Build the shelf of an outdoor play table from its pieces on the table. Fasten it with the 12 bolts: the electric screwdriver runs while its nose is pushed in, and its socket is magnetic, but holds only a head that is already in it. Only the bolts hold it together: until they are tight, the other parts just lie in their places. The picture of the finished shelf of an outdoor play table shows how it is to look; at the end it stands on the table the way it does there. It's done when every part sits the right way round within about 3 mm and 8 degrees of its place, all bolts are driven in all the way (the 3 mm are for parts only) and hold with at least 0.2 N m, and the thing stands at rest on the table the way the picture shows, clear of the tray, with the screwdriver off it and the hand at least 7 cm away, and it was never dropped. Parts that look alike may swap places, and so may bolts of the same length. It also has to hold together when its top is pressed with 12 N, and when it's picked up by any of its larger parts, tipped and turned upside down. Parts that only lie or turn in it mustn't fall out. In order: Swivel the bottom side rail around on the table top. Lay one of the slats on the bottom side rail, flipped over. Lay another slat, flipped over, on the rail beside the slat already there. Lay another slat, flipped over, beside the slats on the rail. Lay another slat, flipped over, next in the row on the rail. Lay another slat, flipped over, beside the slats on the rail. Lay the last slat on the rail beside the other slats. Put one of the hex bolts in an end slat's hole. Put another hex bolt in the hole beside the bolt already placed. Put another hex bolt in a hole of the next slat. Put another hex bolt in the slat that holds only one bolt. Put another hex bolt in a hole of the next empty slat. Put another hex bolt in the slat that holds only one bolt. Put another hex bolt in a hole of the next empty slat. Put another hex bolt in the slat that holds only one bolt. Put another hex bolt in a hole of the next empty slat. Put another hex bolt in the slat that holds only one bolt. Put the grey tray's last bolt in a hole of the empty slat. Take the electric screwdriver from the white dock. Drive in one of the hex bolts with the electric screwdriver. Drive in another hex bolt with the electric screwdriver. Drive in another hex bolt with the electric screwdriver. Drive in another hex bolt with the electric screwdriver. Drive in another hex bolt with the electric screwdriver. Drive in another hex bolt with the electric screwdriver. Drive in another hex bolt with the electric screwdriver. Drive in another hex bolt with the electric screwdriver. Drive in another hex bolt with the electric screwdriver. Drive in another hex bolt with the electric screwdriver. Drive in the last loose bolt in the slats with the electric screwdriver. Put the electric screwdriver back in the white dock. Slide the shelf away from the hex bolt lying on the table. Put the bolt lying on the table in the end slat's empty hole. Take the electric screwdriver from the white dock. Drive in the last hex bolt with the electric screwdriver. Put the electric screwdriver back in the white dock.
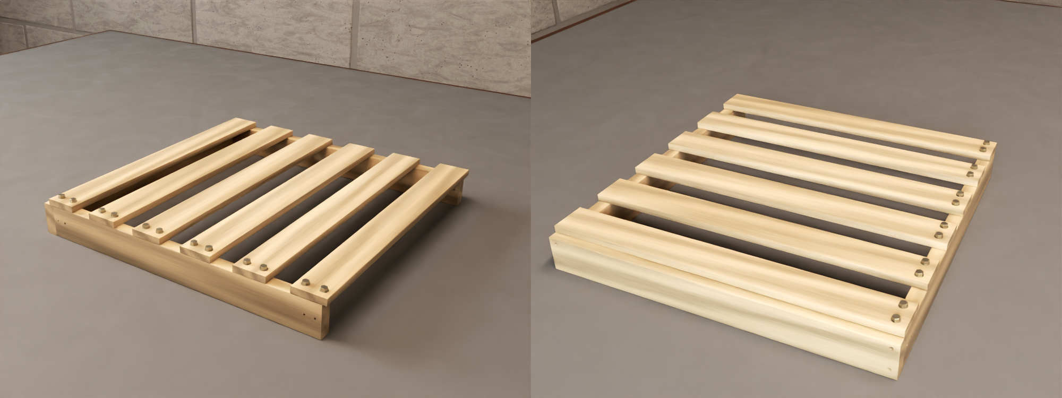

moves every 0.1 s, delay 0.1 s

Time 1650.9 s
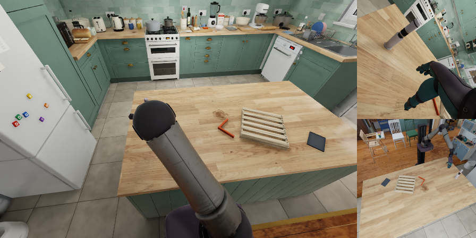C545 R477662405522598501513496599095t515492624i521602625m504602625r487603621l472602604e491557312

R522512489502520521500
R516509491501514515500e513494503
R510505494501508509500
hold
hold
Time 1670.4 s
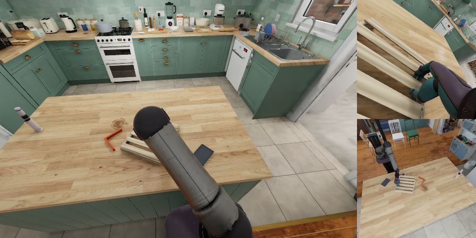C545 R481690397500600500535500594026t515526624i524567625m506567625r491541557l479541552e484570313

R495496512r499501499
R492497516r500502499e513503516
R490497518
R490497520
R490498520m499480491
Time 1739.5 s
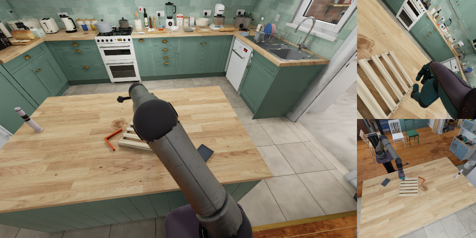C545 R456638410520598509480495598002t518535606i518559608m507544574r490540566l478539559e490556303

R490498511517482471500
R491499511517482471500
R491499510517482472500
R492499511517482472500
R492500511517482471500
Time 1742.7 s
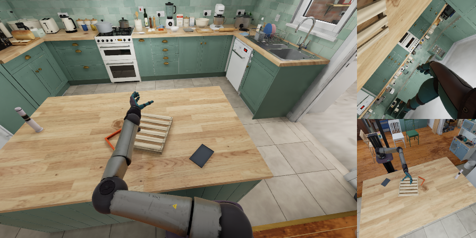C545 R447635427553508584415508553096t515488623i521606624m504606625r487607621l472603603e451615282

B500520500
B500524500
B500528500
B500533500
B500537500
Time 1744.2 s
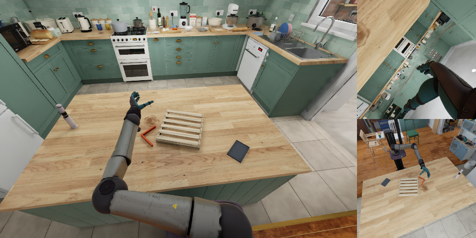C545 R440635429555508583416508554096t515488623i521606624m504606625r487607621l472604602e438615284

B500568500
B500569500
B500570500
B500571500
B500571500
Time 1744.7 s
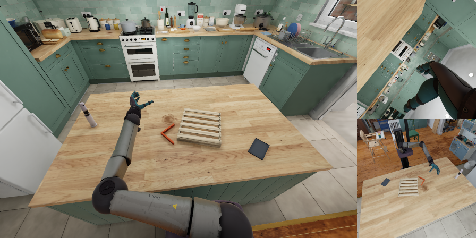C545 R443635429553508584416508553096t515488623i521606624m504606625r487607621l472604602e447615284

B500570500
B499569501
R502499499 B499569500
B500568500
B500566500
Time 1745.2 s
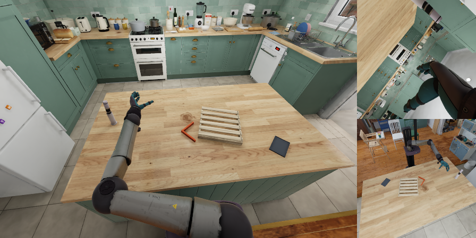C545 R442638425553508584415508552096t515488623i521606624m504606625r487607621l472604602e443619279

B500564500
B500563500
B500560500
B500557500
B500554500
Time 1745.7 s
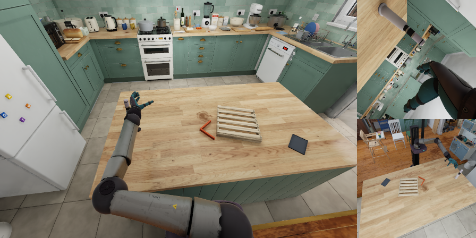C545 R443636429554508584416508554096t515488623i521606624m504606625r487607621l472604602e445616284

B500551500
B500548500
B500544500
B500540500
B500536500
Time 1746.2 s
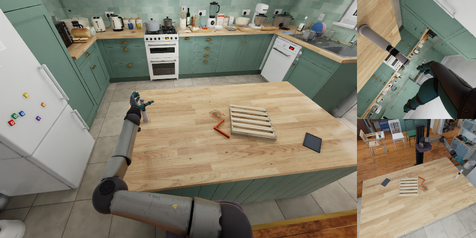C545 R443633431554508584416508553096t515488623i521606624m504606625r487607621l472604602e445613285

B500532500
B500527500
B500523500
B500518500
B500513500
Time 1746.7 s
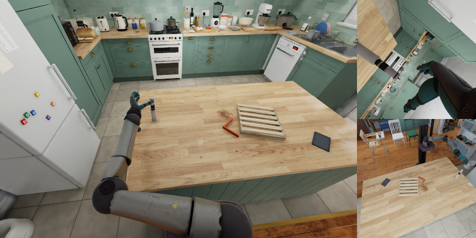C545 R441632431553508585415508552096t515488623i521606624m504606625r487607621l472604602e446612286

B500509500
hold
hold
hold
hold
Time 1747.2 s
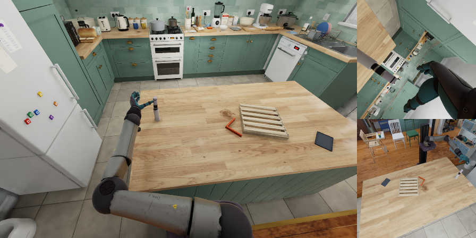C546 R447636428554508584416508554096t515488623i521606624m504606625r487607621l472604602e450616283

hold
hold
hold
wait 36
R502501500t500502501i500499501m500499501r500496500l500498502
R502505501t500504501m500498500
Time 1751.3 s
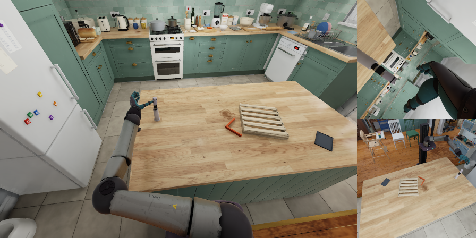C546 R447636428554508584416508554096t515488623i521606624m504606625r487607621l472604602e449616282

R503512504t500504501i500498501m500497500
R505520506t500505501i500497501m500496500
R507528509t500501500i500498501m500498500
R508533511500499500500
R508534514
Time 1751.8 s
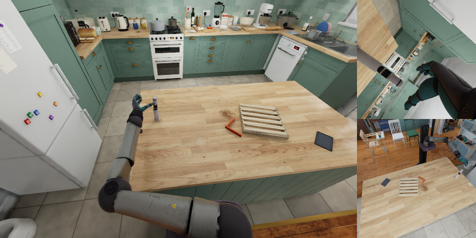C546 R448645430554508584416508554095t515492624i521603625m504602625r487603621l472602604e450623285

R511532517t500499500e510532518
R514528521t500498500
R517524525
R518520528t500499500
R520516530t500501500
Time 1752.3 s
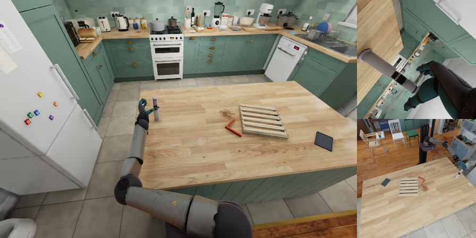C545 R456657439553508584415508553096t515490624i521602625m504602625r487603621l472602604e458637294

R520512529t500501500
R520508528
R519504526
R518502524
R516501521
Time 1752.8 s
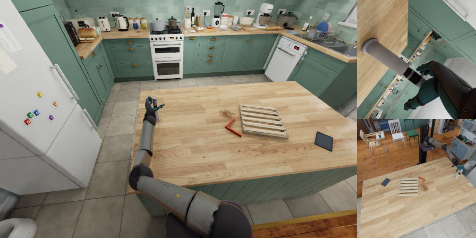C545 R464661452553508584415508553096t515491624i521602625m504602625r487603621l472602604e466642307

R513501517
R509500512
R506500507
R503499503
R503499501
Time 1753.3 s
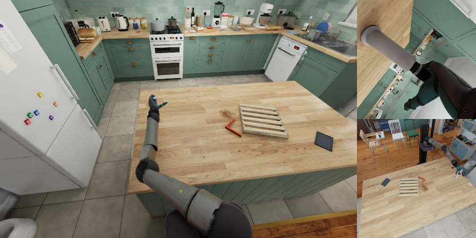C545 R467661457553508584415508553096t515491624i521602625m504602625r487603621l472602604e470642312

hold
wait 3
Ri500499500
Rt502507502i500483502m500494500r500499500
Rt510531503i500452491m500469494r500480500l501493503
Rt515549495i499439462m501442467r501445483l503467506
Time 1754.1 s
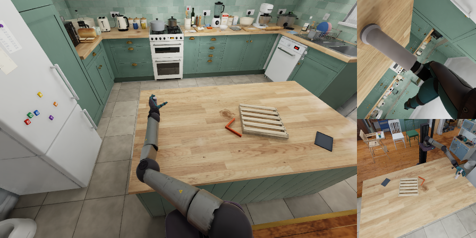C545 R468661458553508584415508553069t518501626i521580627m504591625r488597622l472600604e471642312

Rt515557483i500462441m501448446r502437453l506439486
Rt508544477i500489450m501473449r502460441l506444455
Rt504523485m500494475r501490457l501471448
R500499499t502510492i500502492m500500493
Rt502505496i499503493m500500494r501503491l502504486
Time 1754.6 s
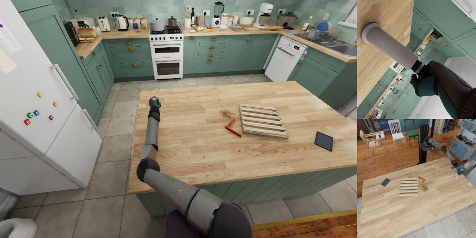C545 R468661458553508584415508553000t534559608i521538570m505538572r490534567l477533565e471642313

Rt501505495i499504493m500501493r500504492l501505488
R499499498500499501500t500504496i500504492m500501493r500505490l501506487
R499497498t500502498i500505491m500502492l501507488
R499495498t499503498m500502492r500506490l501508488
R500490499i500506491m500503491r500507490l500509487
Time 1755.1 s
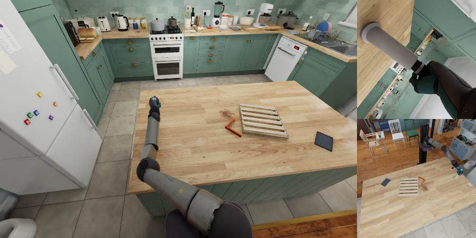C545 R468661458553508584415508553000t535563603i520538569m505537570r490534565l478533563e471642313

R500484500i500507491m500503490r500507489
R501475501i500507490r500508489l500509486
R502468501t500502499m500504490r500509489l501509486
R501462500m500505490r500509489
R500458499r499510489
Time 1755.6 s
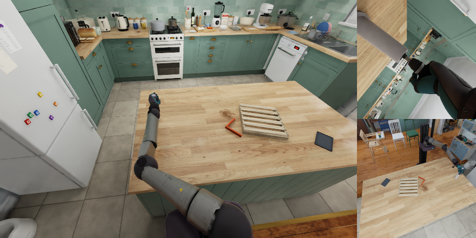C545 R468651459553508585415508552000t535563603i520538568m505537568r491533564l478532562e469634313

R500455499m500506489l501510486
R500456499
R500459499r499510489l501509485
R501465499
R501474499
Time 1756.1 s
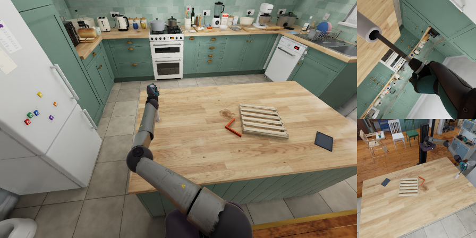C545 R467634459552508585415508552000t535563603i520538568m506537568r491533563l479532561e466619313

R502483499
R502491499r499510489
hold
Rl501510485
hold
hold
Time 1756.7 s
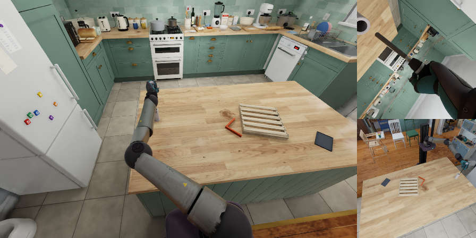C545 R468629459553508585415508552000t535563603i520538568m506537568r491533563l479532561e467612313

hold
hold
Rr500510488
hold
hold
Rr499510489l501509485
hold
hold
hold
Rl500509485
hold
hold
hold
Rl500509485
hold
hold
Rr499510490
Rl500509485
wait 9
Rl499509485
hold
hold
hold
hold
hold
hold
Rm499506489l500509485
hold
hold
hold
Rm500506490
Rl501509486
hold
hold
hold
hold
hold
hold
hold
hold
Ri499508491r499511491
hold
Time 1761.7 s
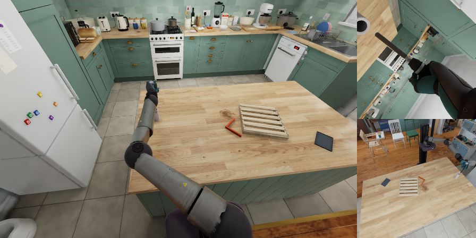C545 R468629459553508585415508552000t535563603i520537567m505537568r491533563l478532560e467612313

hold
Rr499510490
Ri500508491m500507490
Rl500509486
hold
hold
hold
Ri501508491
hold
hold
hold
Rr499510489
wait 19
Ri500508492
Rl499509486
hold
Re502491502
Rl500509486
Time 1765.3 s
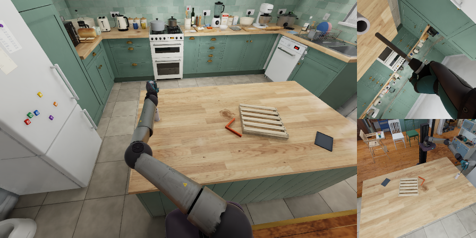C545 R467629459553508585415508552000t535564603i520537567m505537568r491533563l477531560e467611313

Rr500510490e503488503
R502499499
Re503490503
hold
Re503491503
